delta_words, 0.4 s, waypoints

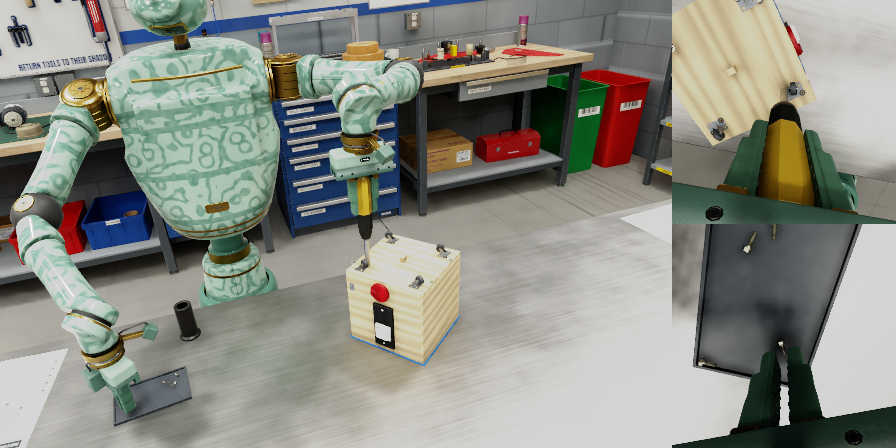R -476 706 674, 0 100 0, 77 0 -63, 8. L 18 413 862, -1 100 1, -96 0 -26, 28. Base. Camera 730, -4 46 89, 100 9 0

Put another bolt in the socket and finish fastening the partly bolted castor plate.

R right 1 down 8 near 1 tipaway 0 open 1 L down 4 tipaway 0 close 28 B500500500
